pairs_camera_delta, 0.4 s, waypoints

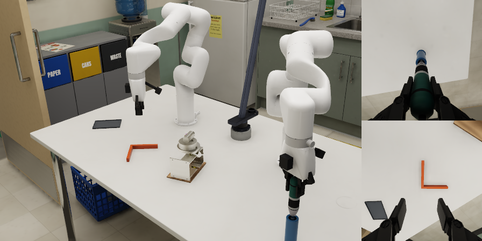R -189 -57 1910, 4 91 42, -2 42 -91, 60. L 346 197 1252, 6 91 42, 52 33 -79, 33. Camera 953, -5 -91 -42

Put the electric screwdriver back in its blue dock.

R: position x=+0 y=+0 z=+0 rotation rx=-0.2 ry=+0.1 rz=-0.2 | L: position x=+0 y=+14 z=+8 rotation rx=-0.1 ry=+0.0 rz=+0.0 grip=-33
